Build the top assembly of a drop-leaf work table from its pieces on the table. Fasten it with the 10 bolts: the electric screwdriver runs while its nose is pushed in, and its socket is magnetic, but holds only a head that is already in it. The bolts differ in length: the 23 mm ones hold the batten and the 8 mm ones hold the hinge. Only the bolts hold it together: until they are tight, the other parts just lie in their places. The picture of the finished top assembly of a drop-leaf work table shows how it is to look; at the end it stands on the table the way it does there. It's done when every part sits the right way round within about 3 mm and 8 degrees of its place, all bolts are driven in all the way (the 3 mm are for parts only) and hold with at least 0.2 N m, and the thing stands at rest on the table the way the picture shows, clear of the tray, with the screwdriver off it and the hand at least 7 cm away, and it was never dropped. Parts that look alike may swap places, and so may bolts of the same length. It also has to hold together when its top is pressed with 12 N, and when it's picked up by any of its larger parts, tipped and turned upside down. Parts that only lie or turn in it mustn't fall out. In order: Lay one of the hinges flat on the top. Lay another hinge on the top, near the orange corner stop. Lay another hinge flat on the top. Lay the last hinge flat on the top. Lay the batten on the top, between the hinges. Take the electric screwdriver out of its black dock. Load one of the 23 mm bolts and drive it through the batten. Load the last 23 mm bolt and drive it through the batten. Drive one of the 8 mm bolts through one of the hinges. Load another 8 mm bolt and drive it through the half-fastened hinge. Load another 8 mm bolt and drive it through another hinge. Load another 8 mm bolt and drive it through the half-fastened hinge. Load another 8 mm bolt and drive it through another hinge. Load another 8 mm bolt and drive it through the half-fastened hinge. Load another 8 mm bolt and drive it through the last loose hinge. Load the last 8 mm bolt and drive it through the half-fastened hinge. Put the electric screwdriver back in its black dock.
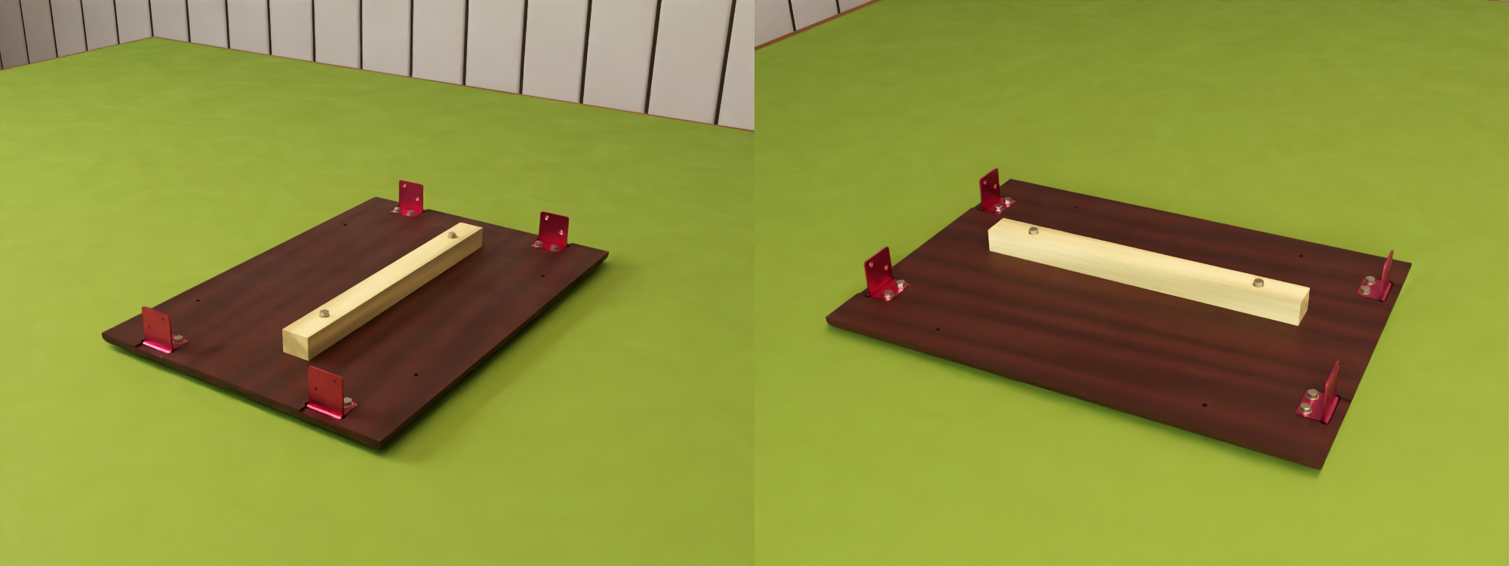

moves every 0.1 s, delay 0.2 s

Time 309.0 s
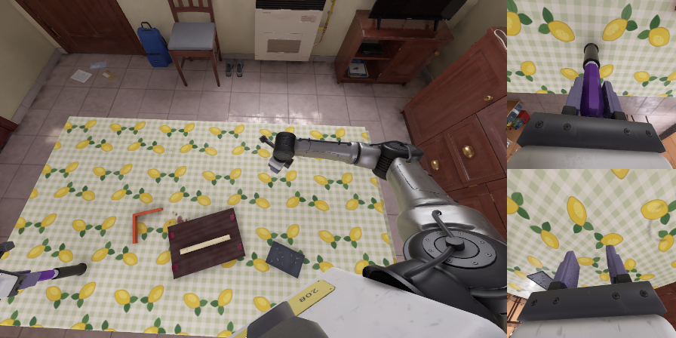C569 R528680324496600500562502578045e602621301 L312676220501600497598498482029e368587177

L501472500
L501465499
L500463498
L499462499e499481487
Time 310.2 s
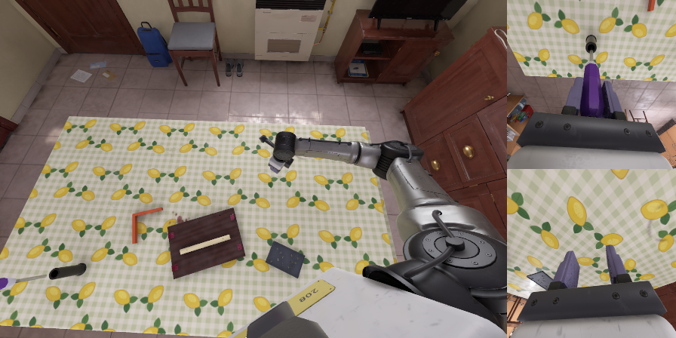C569 R528679324496600500562502578045e602621301 L313642219501600497598498482029e368572163

hold
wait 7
B499498501
B494491506
B488480513
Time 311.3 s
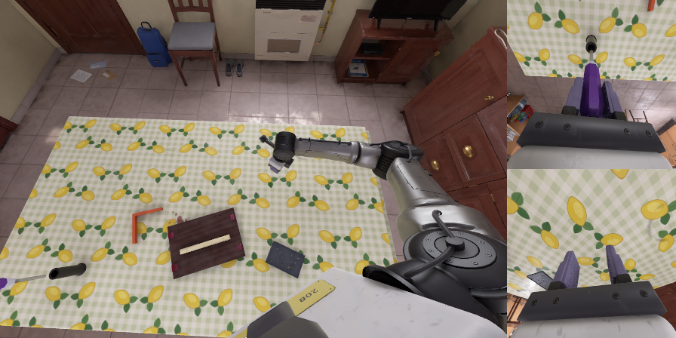C569 R528680324496600500562502578045e602621301 L313641219501600497598498482029e368572163

B481468521
B475460527
B470454531
B466451533
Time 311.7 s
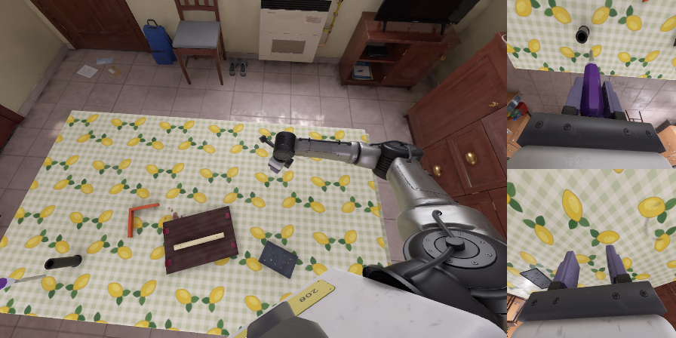C569 R530685327496600500559502581045e604627306 L319647213501600497599498486029e374577161

B464449534
B463451534
B464456532
B468463528
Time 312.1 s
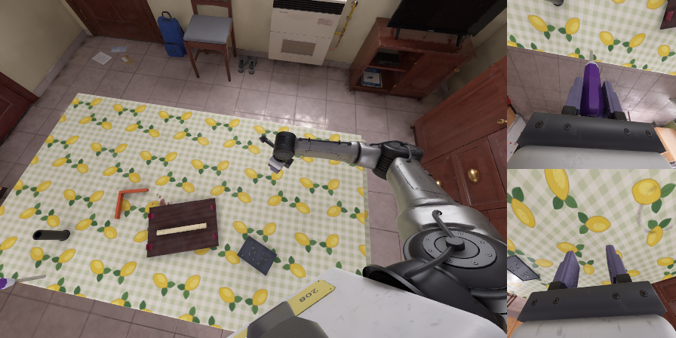C569 R529680324496600500560502580045e602622303 L317642213501600497599498485029e369572161

B474471522
L498498502 B481479516
B489489509
hold
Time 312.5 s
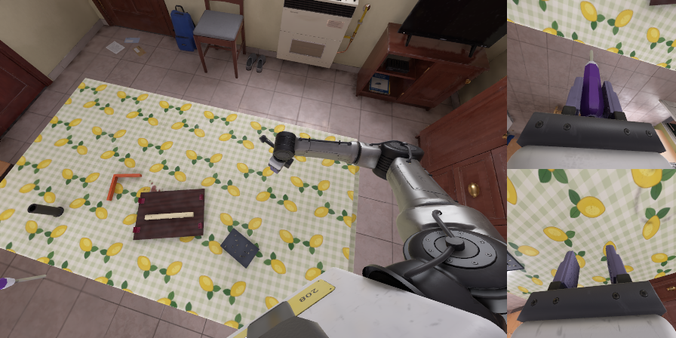C570 R532680321496600500561502579045e605622300 L318642213501600497599498484029e372572160

hold
hold
hold
hold
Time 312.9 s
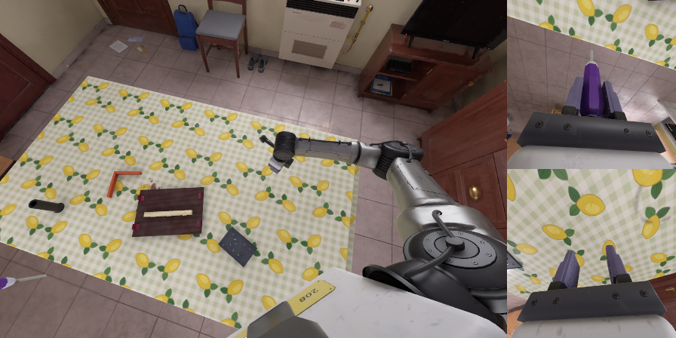C569 R528678326496600500561502579045e603620304 L314640218501600497599499484029e371570163

hold
hold
hold
hold
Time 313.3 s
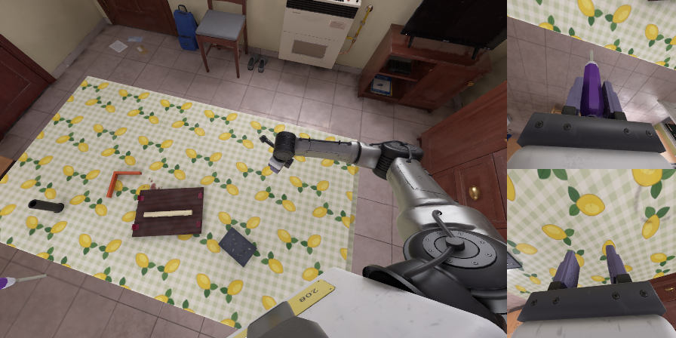C569 R528678326496600500561502579045e603620304 L315640218501600497599498484029e371570163

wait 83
R499500499
R497500495500499500500
R495501489499498499500
R490504479498497498500
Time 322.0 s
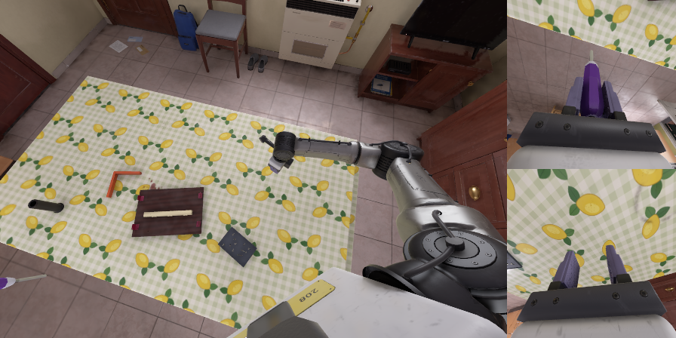C569 R528678326496600500561502579045e603620304 L315640218501600497599498484029e371570163

R486506470498495497500
R484506463498494496500
R483506459497493495500
R482506456497492495500
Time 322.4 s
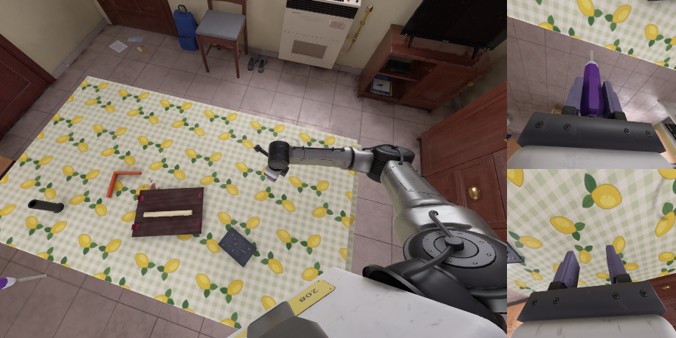C569 R523680316499600498556502583045e600623304 L315640218501600497599498484029e371570163

R481506455497492495500
R481506455497493495500
R481506456498493495500
R481506456498493495500
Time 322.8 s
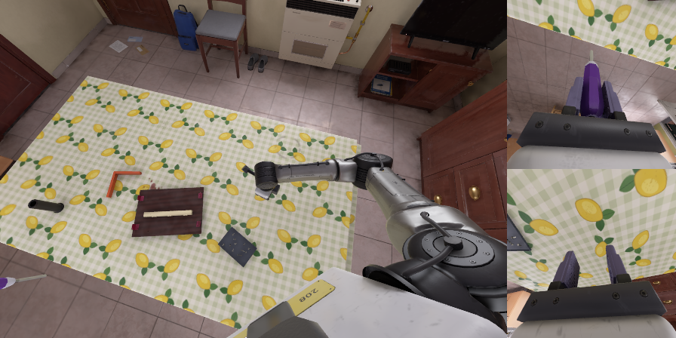C569 R515682297508600494546502589045e590630301 L315640218501600497599498484029e371570163

R480507457498493495500
R479508457498493495500
R479509457498492495500
R481508457498492495500e465512486
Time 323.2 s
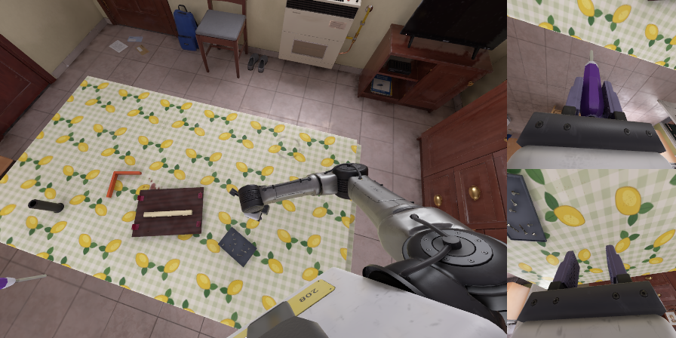C569 R506685278516598493537501593045e577638295 L315640218501600497599498484029e371570163

R481507457498493495500e461504494
R481507457499493495500e455498499
R480507456499493495500e452496496
R480509458498493495500e455499489
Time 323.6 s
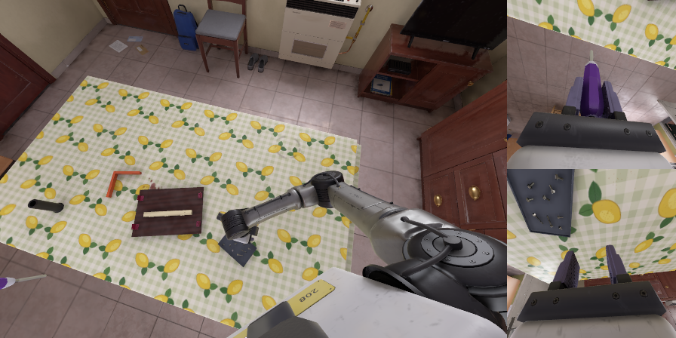C569 R498689259525597493526501597045e561643290 L315640218501600497599498484029e371570163

R482511462499494496500
R487514470499495497500
R491517478499497498500
R495517488500498499500
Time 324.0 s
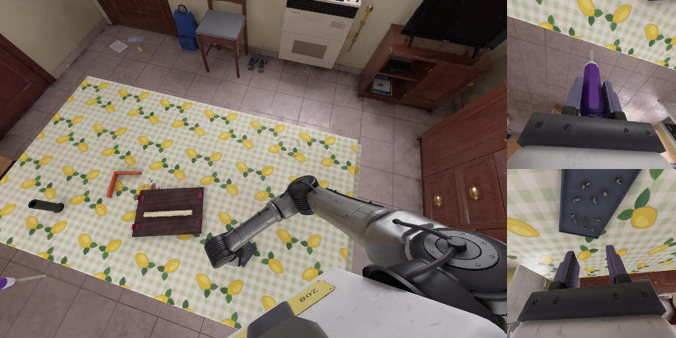C569 R491694240532595494517500599045e544645283 L316641218501600497599498483029e372572163

R497514496
R499507500
hold
R500500500
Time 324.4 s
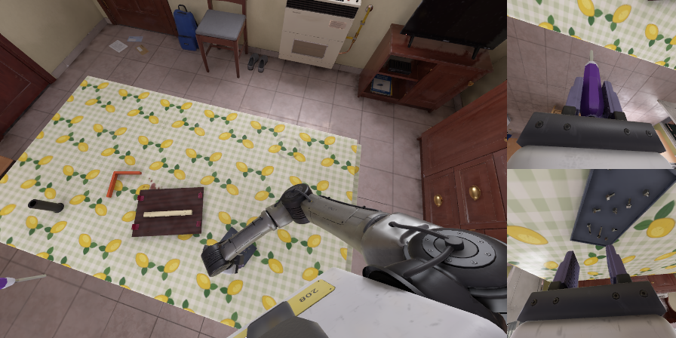C569 R489701236534594495514500599045e539647277 L316641218501600497599498483029e372572163

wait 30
R500500500500500500494
R501501500
R503504500500500500483
R504508500
R504511500500500500480
